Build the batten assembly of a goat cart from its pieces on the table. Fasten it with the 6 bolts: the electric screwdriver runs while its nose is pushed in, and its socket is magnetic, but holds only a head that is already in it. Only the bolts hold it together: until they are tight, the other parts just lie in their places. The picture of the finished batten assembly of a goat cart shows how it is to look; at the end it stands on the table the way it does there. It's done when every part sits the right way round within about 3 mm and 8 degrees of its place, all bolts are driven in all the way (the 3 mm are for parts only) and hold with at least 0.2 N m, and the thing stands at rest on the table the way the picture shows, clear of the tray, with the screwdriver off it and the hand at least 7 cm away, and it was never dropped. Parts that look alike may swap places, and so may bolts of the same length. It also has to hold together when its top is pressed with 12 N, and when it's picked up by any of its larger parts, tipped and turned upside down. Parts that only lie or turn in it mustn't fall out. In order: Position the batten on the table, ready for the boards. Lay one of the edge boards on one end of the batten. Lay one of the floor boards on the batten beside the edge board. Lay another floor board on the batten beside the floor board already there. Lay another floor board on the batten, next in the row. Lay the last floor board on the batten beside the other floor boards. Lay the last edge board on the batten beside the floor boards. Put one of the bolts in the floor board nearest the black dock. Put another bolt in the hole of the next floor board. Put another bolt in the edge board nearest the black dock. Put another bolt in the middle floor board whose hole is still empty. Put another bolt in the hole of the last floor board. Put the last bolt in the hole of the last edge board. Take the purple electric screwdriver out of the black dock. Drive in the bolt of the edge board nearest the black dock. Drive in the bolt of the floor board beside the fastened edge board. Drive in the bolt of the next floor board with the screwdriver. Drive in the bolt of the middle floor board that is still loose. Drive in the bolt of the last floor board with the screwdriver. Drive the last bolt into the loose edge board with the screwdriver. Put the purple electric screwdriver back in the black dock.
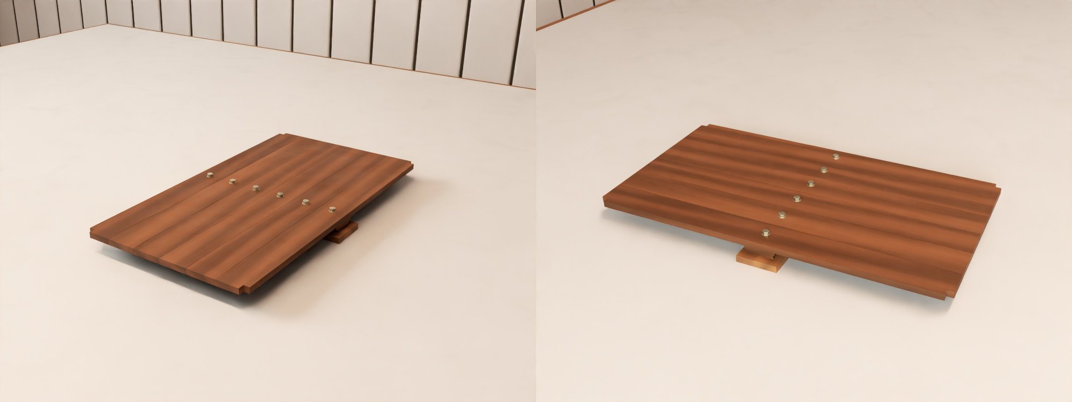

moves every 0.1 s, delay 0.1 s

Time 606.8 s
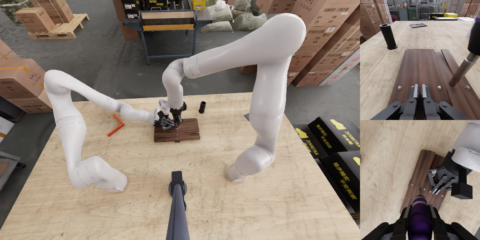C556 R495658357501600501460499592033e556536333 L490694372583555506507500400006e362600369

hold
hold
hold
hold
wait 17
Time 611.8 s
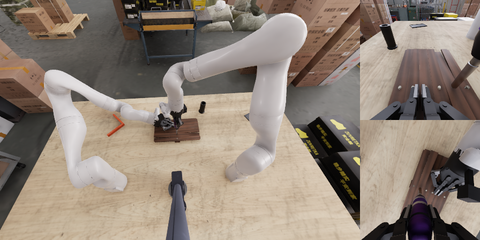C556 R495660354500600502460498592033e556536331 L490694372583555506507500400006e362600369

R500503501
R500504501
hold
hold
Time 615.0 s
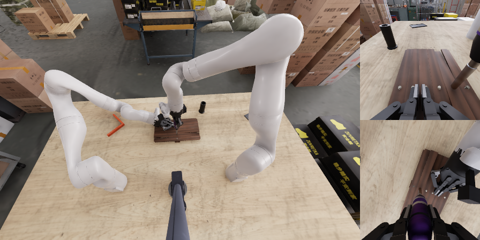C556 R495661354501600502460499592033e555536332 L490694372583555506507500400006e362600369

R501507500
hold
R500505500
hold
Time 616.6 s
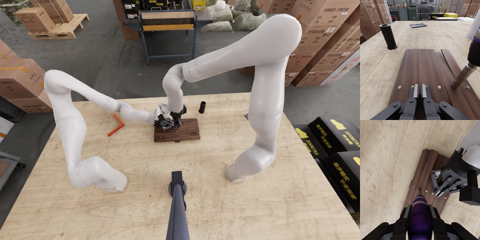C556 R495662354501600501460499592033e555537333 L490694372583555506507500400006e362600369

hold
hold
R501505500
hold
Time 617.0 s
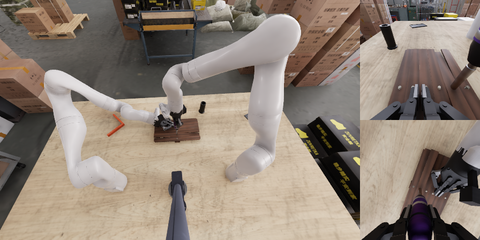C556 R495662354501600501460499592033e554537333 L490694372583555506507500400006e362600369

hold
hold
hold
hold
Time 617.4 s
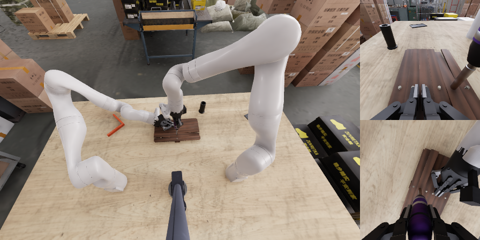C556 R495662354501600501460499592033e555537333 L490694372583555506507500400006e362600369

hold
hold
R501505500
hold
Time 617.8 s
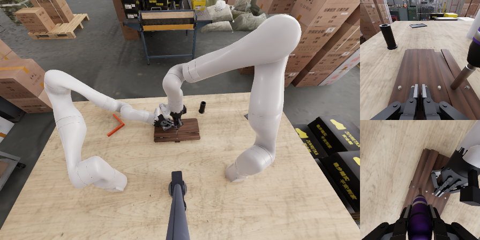C556 R495662354501600501460499592033e555537333 L490694372583555506507500400006e362600369

hold
hold
R500505500
hold
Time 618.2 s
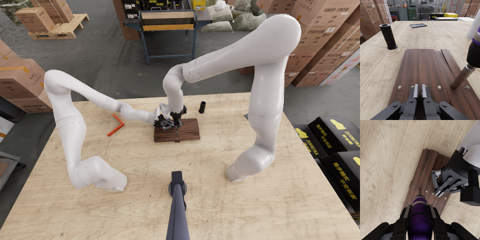C556 R495662354501600501460499592033e554537333 L490694372583555506507500400006e362600369

hold
hold
hold
hold
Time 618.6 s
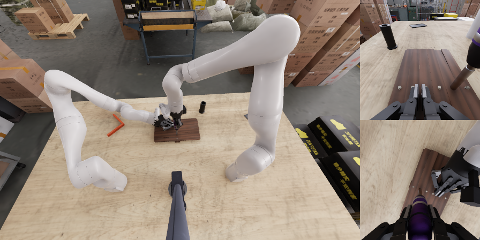C556 R495663354501600501460499592033e554537333 L490694372583555506507500400006e362600369

hold
hold
hold
hold
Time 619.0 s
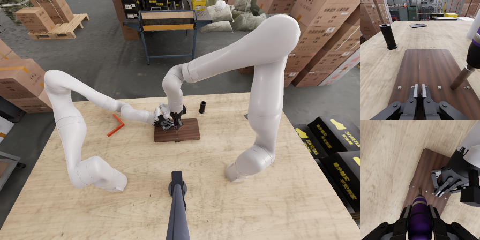C556 R495663354501600501460499592033e554537333 L490694372583555506507500400006e362600369

hold
hold
hold
hold
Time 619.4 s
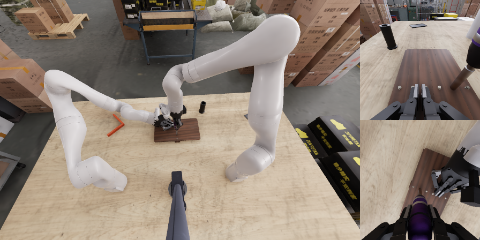C556 R495663354501600501460499592033e554537333 L490694372583555506507500400006e362600369

hold
R501501500
R501497500
R501494500
R500493500
R500490500
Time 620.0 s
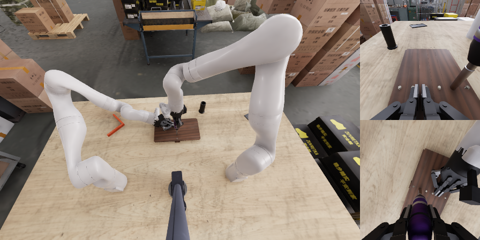C556 R495662354500600501460499592033e555537333 L490694372583555506507500400006e362600369

R499491499500500499500
R497495495500500498500
R494496491500500496500
R495497490500500496500
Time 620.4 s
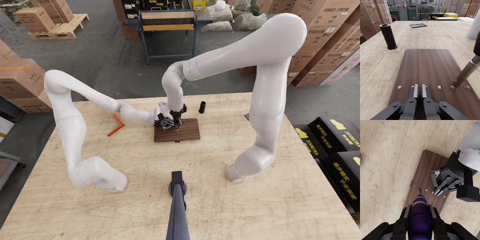C556 R495659354501600502460499592033e555536331 L490694372583555506507500400006e362600369

R496499491501500497500
R498500495500500498500
hold
R500499501
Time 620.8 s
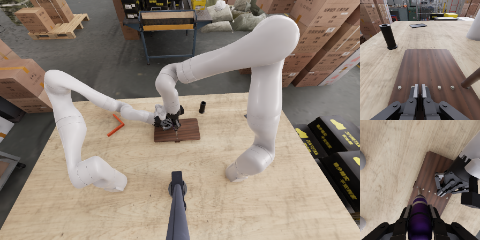C556 R493658350507600502460501592033e551537331 L490694372583555506507500400006e362600369

hold
hold
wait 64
R500499499
R500500496501500500500
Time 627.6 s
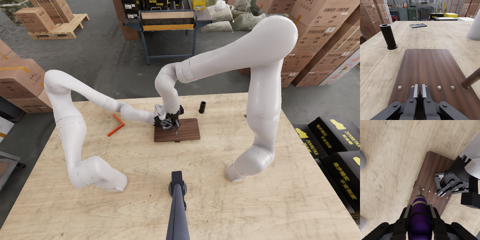C556 R493658350506600502460501592033e551537331 L490694372583555506507500400006e362600369

R499501493
R499501492501500499500
R500501493
R500501496
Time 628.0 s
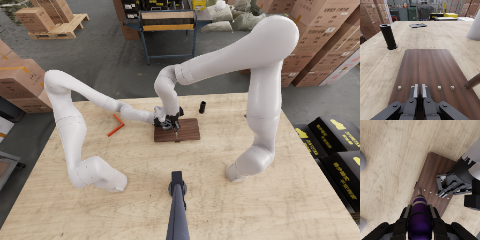C556 R493659348507600503460500592033e551537330 L490694372583555506507500400006e362600369

R500501498
R500501500
R500501500
R500501500
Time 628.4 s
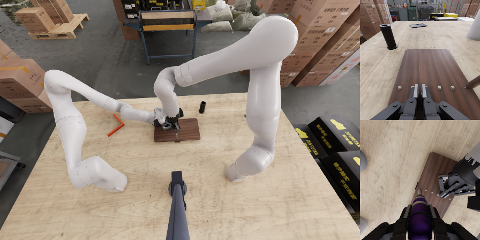C556 R493660347507600503461500592033e550537330 L490694372583555506507500400006e362600369

R500501500
hold
R501501501500500501500
R504502501499500503500
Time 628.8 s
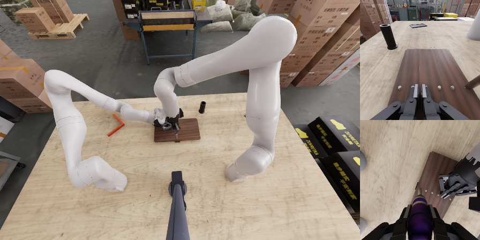C556 R493660347507600503461500592033e550537330 L490694372583555506507500400006e362600369

R507502501499500505500
R506502501500500505500
R504503501500500504500
R502503501
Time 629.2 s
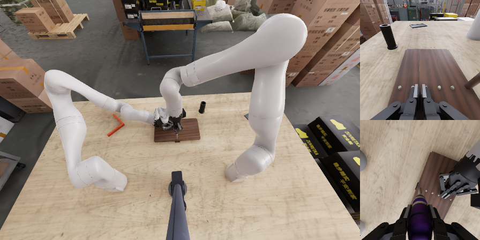C556 R495661347502600502460499592033e554535329 L490694372583555506507500400006e362600369

R501502500500500501500
R500502500
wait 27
R500504500
R500506500
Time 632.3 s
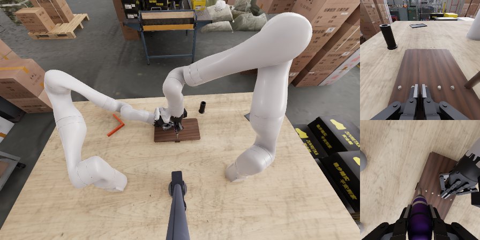C556 R495661347501600501461499592033e556535329 L490694372583555506507500400006e362600369

R500507500
hold
hold
hold
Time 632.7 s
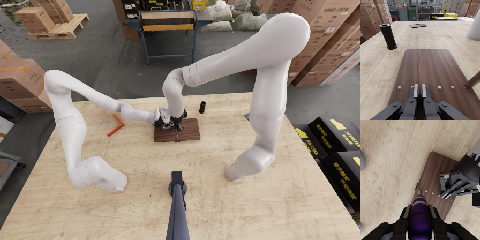C556 R495662347501600501461499592033e555535329 L490694372583555506507500400006e362600369

hold
hold
R500505500
hold
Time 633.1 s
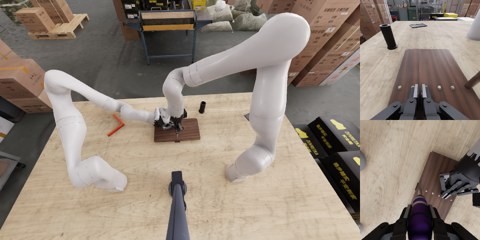C556 R495662347501600501461499592033e555535329 L490694372583555506507500400006e362600369

hold
hold
hold
R500505500
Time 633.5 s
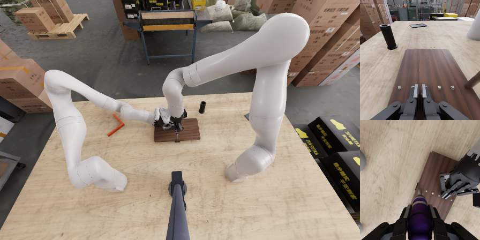C556 R495662347501600501461499592033e555535329 L490694372583555506507500400006e362600369

hold
hold
hold
hold
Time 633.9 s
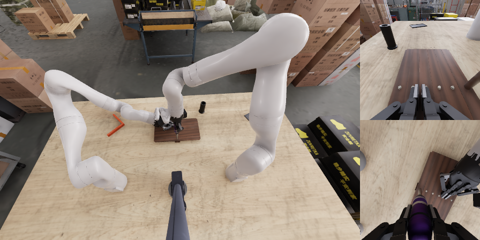C556 R495662347501600501460499592033e555535329 L490694372583555506507500400006e362600369

hold
R500505500
hold
hold
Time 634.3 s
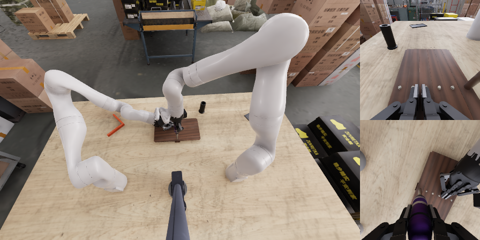C556 R495662347501600501460499592033e555535330 L490694372583555506507500400006e362600369

hold
hold
hold
R500505500
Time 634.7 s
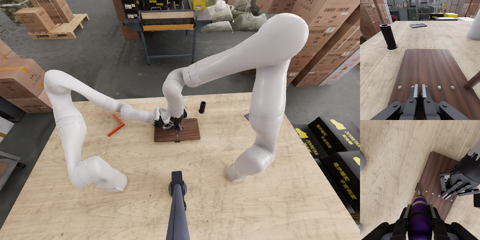C556 R495662347501600501460499592033e555535330 L490694372583555506507500400006e362600369

hold
hold
hold
hold
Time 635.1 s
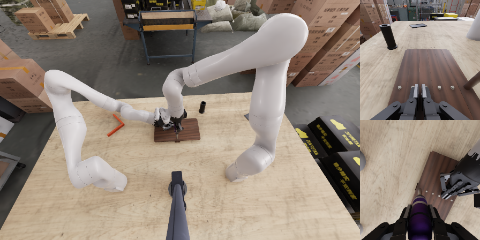C556 R495662347501600501460499592033e555535330 L490694372583555506507500400006e362600369

R500505500
hold
hold
hold
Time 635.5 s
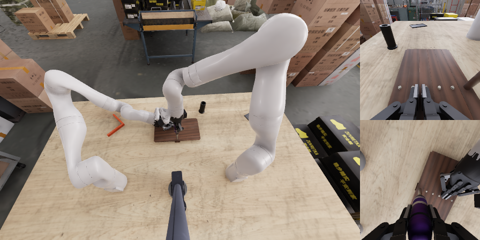C556 R495663347501600501460499592033e554536330 L490694372583555506507500400006e362600369

hold
hold
hold
hold
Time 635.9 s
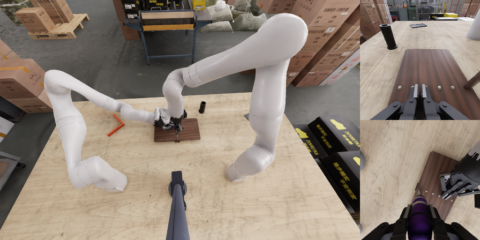C556 R495663347501600501460499592033e554536330 L490694372583555506507500400006e362600369

hold
hold
hold
hold
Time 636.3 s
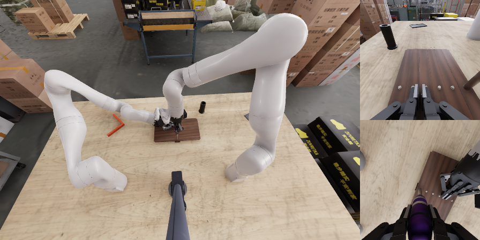C556 R495663347501600501460499592033e555536330 L490694372583555506507500400006e362600369

hold
hold
hold
hold
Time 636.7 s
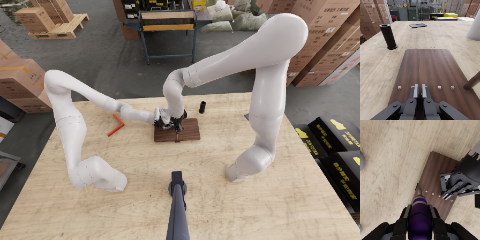C556 R495663347501600501460499592033e555536330 L490694372583555506507500400006e362600369

R500501500
R500498500
R500495500
R500494500
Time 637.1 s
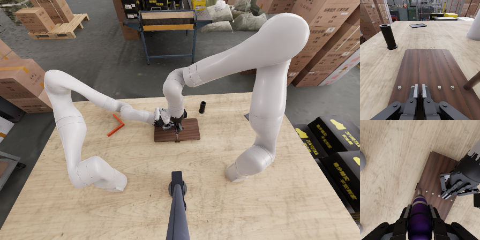C556 R495662347501600501460499592033e555535329 L490694372583555506507500400006e362600369

R500490499
R500488498
R500489495
R500489492
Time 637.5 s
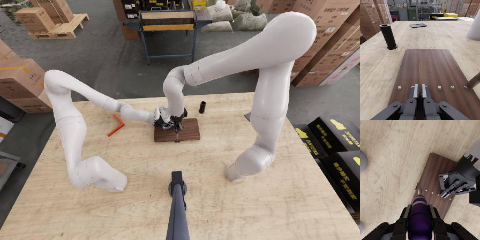C556 R495658347500600502460498592033e557534327 L490694372583555506507500400006e362600369

R500492492
R500496496
hold
hold
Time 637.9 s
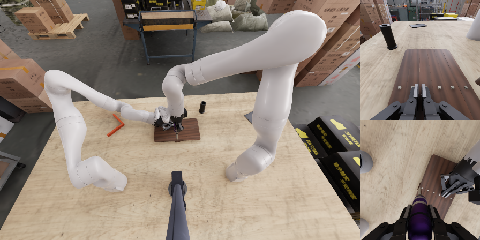C556 R495656344500600502461498592033e558533325 L490694372583555506507500400006e362600369

hold
hold
hold
hold
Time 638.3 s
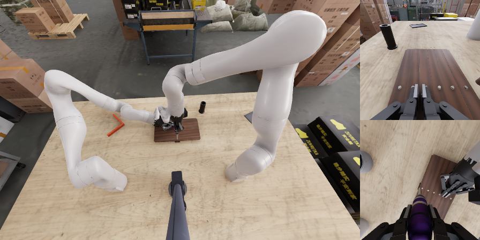C556 R495656344500600502461499592033e558533325 L490694372583555506507500400006e362600369

hold
hold
hold
hold
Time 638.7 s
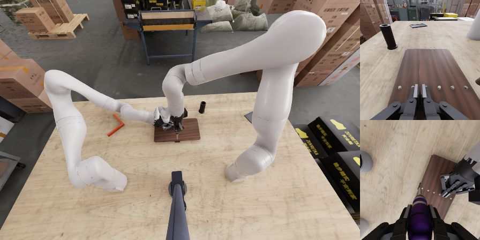C556 R495656344500600502461499592033e558533325 L490694372583555506507500400006e362600369

hold
hold
hold
hold
